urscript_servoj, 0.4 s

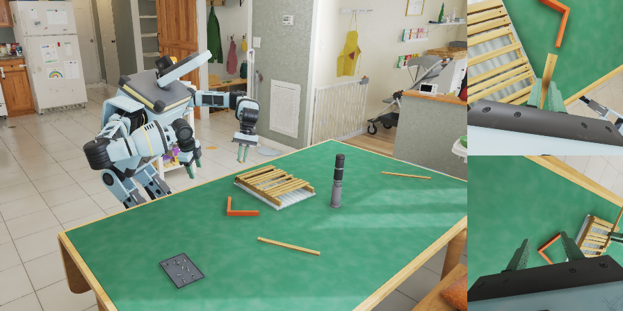R joints 104 73 -64 119 -77 85 45, 439 -305 183, 6 33 -94, -1 94 33, 59. L joints 120 12 -90 77 -77 72 -3, 550 -52 149, -5 -37 -93, -91 -37 19, 15. Torso joints 367. Base. Camera 1091 -1533 804, -34 86 -37, 93 36 0
servoj([1.8117, 1.2809, -1.1136, 2.0702, -1.3515, 1.4896, 0.7796]) # right
rq_move(118) # right
servoj([2.1025, 0.2082, -1.5693, 1.3411, -1.3464, 1.2530, -0.0588]) # left
rq_move(221) # left
set_torso([0.367])
set_base([0.000, 0.000, 0.0000])

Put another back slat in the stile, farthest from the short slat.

servoj([2.1231, 0.1318, -1.6148, 1.1755, -1.4015, 1.4326, -0.8152]) # left
rq_move(255) # left
set_base([0.000, 0.000, -0.0002])
